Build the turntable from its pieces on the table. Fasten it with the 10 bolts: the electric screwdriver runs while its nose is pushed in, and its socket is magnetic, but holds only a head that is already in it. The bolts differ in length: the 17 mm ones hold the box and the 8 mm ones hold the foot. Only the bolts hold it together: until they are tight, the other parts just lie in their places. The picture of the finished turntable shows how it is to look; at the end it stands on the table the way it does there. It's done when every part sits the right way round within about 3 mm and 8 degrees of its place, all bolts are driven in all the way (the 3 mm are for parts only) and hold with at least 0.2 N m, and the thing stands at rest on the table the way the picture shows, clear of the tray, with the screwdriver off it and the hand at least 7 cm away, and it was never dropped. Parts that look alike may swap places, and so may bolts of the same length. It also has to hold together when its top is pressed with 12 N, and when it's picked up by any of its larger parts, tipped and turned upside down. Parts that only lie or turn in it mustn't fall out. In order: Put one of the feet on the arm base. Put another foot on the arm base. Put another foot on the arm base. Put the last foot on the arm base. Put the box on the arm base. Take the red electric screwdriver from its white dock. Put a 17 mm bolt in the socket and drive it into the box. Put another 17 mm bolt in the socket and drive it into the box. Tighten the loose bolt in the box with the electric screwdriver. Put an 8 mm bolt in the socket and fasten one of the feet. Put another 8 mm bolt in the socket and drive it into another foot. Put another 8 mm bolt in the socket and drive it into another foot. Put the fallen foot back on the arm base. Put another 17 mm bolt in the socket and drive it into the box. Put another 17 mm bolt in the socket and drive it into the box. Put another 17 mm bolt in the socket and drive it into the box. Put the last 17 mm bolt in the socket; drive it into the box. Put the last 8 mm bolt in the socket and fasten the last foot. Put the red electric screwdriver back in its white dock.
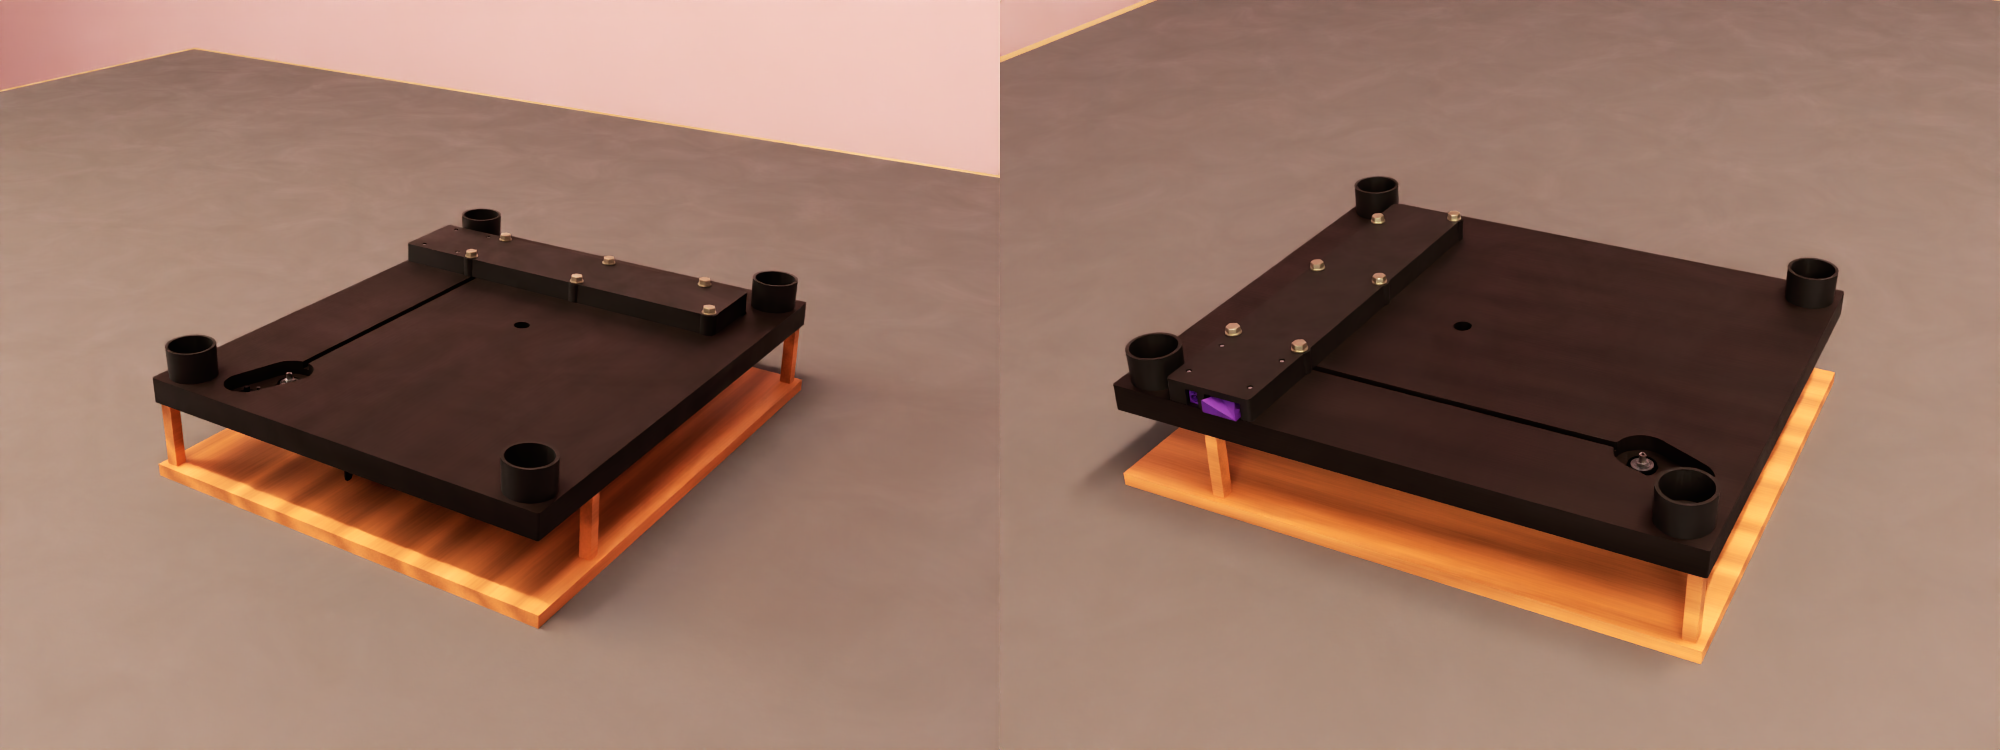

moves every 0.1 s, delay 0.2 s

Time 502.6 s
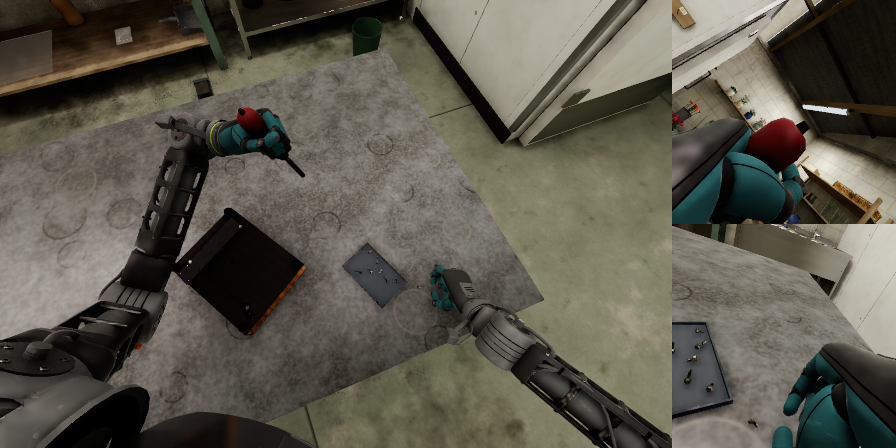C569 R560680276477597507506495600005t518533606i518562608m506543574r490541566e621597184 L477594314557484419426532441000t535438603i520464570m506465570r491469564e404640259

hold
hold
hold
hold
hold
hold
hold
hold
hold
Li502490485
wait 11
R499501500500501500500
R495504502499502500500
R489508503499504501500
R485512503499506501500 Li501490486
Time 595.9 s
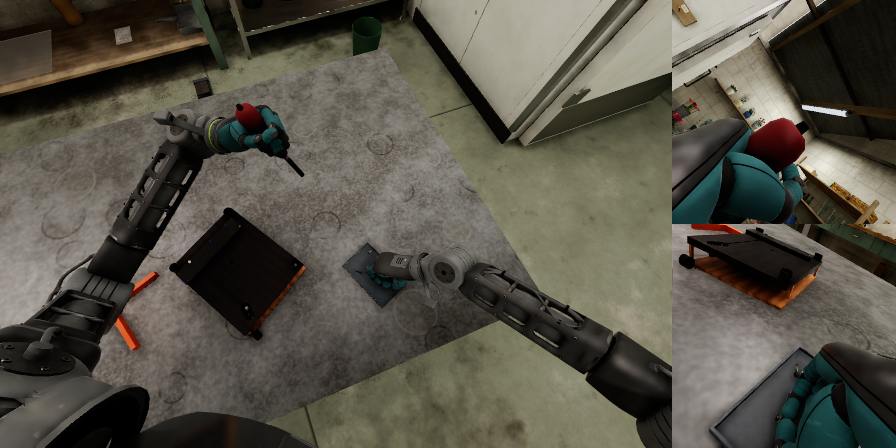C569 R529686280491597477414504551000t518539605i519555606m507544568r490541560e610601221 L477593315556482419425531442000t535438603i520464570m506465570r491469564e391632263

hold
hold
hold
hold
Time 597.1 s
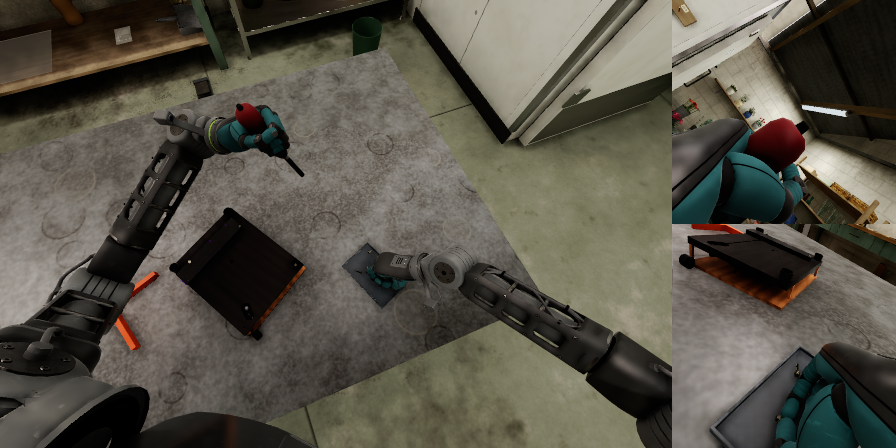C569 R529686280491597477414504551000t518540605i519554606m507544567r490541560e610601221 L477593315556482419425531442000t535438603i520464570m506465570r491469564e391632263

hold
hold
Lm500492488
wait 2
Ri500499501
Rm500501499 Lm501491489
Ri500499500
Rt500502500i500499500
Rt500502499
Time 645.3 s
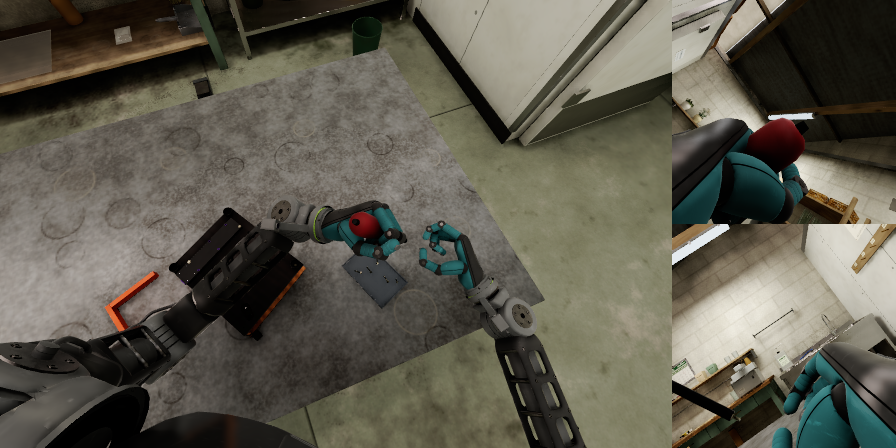C569 R543642294406517531523466591007t517532606i518563608m506544574r490540566e592633170 L521595273553480417434552445000t535438603i520464570m505465569r491469564e415647244

R500499501
hold
hold
hold
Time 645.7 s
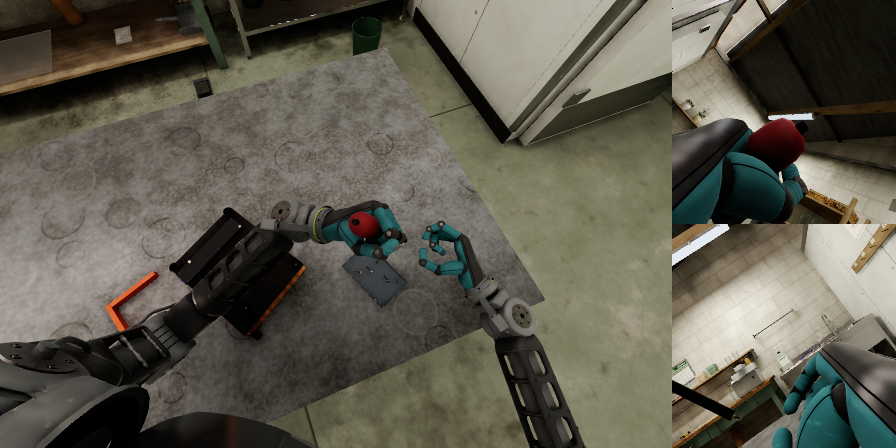C569 R543642294406517531524466591007t517532606i518563608m506544574r490540566e592633170 L521595273553480418434552445000t535438603i519464570m505465569r491469564e416647244

B500500504
B500500515
B500500530
B500500544
Li502490486 B500500555
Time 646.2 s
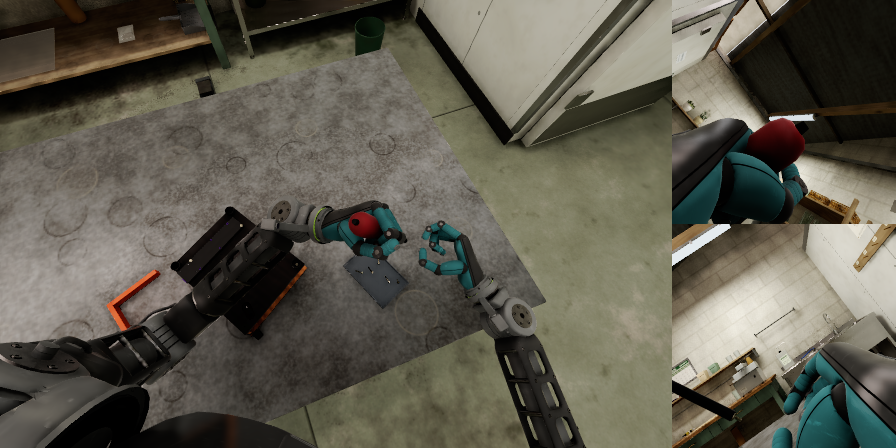C569 R542642295406517530523466591007t517532606i518563608m506544574r490540566e592633171 L520595273554480418435552445000t535438603i519464570m505465569r491469564e415647244

Lm500491489 B500500564
B500500571
B500500573
B500500572
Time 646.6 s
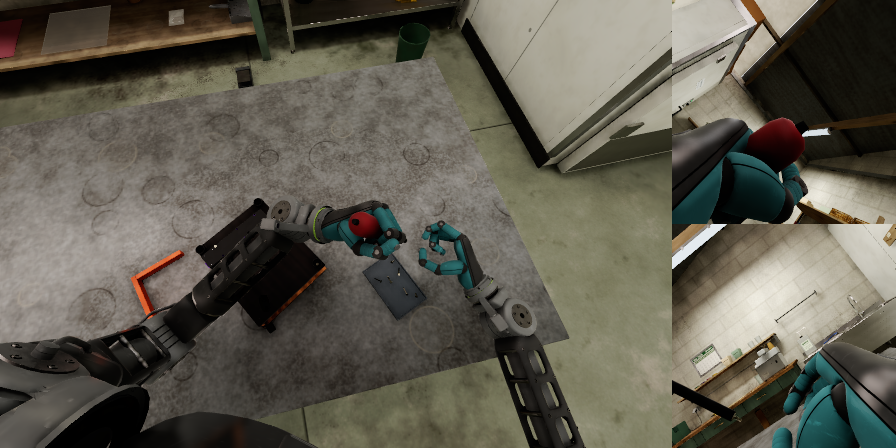C568 R536639295406517528522466591007t517532606i518563608m506544574r490540566e588630172 L515592273555480419436552444000t535438603i520464570m505465569r491469564e410644242

B500500568
B500500561
B500501550
B500501537
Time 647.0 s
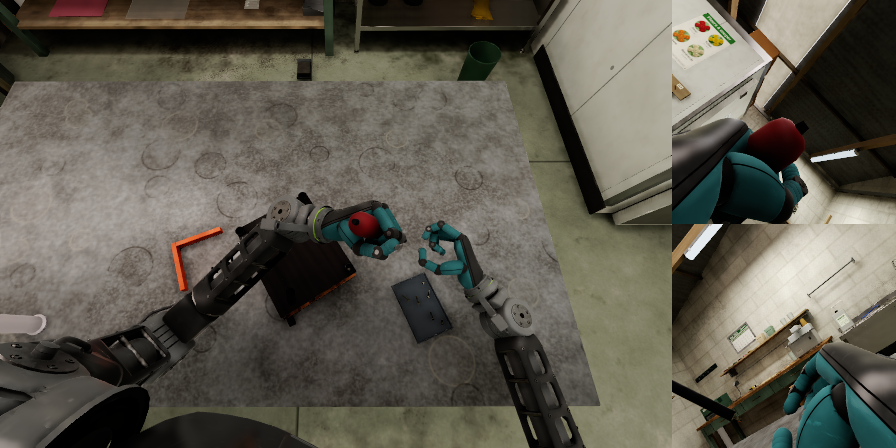C569 R541638296405517528521466591007t517532606i518563608m506544574r490540566e593629173 L520592273555480419436552444000t535438603i520464570m505465569r491469564e415643242

B500500523
B500499509
hold
hold
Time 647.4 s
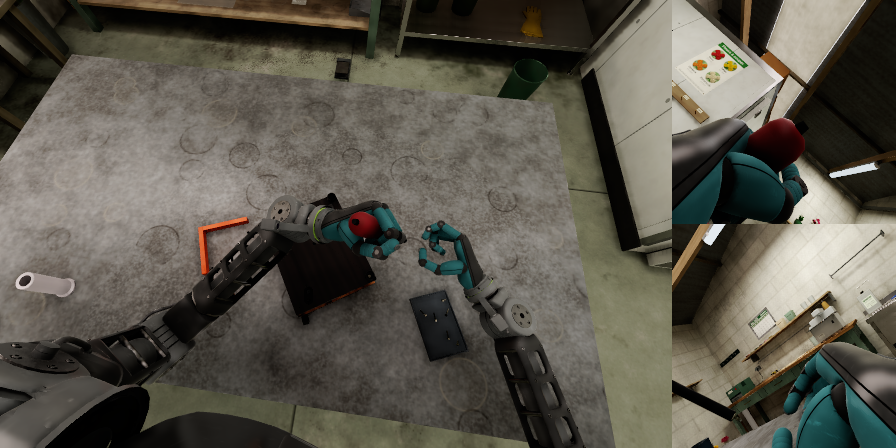C569 R543640294406517531524466591007t517532606i518563608m506544574r490540566e592631169 L521593272553480417434552445000t535438603i520464570m505465569r491469564e416644244

hold
hold
hold
hold
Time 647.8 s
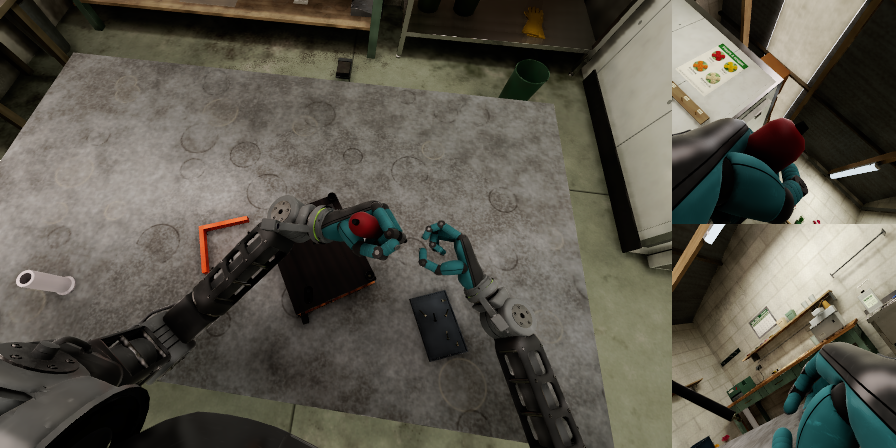C569 R543640293407517531524466591007t517532606i518563608m506544574r490540566e591631169 L521593272552480417434552446000t535438603i520464570m505465569r491469564e416644244

hold
hold
hold
hold
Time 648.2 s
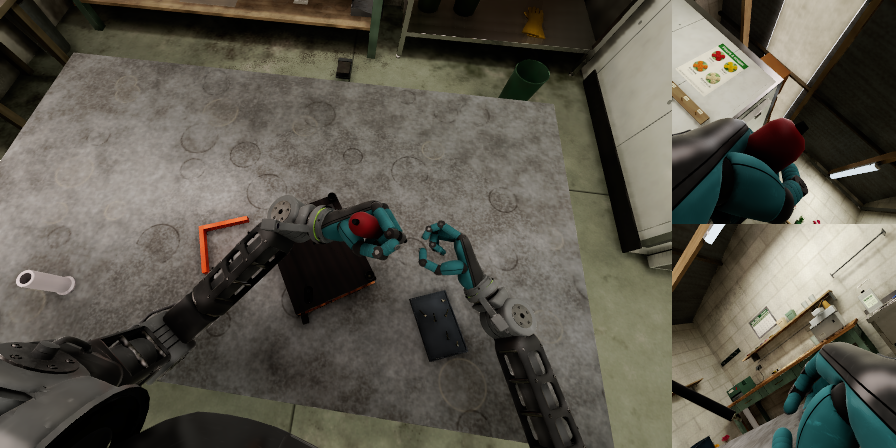C569 R543640293407517531524466591007t517532606i518563608m506544574r490540566e591631169 L521593272552480417434552446000t535438603i520464570m505465569r491469564e416644244

hold
hold
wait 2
R499502505498498497500 L499501505500500502500
R496506512494494492500 L497504514499499504500
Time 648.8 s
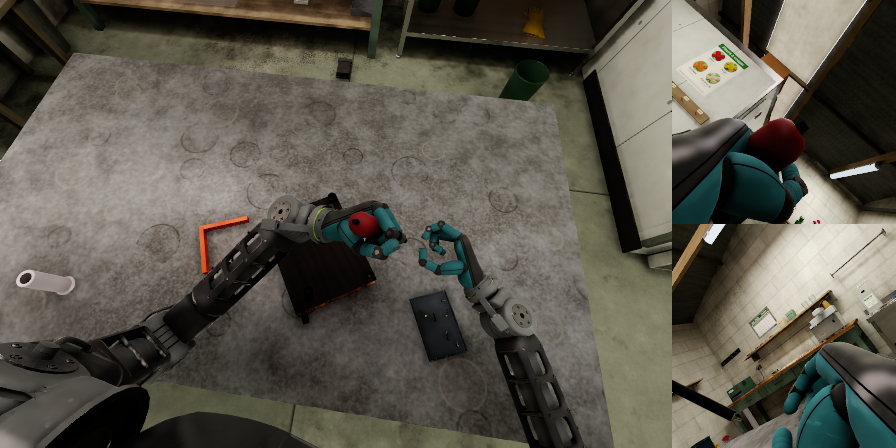C569 R543640293407517531524466591007t517532606i518563608m506544574r490540566e591631169 L521593272552480417434552446000t535438603i520464570m505465569r491469564e416644244

R493509523491491488500 L494509526498498507500
R488512531491491486500 L491513535498498510500
R481514536492491485500 L489516539497498512500i501490486m501492489
R476515537492490485500 L489515540496498512500
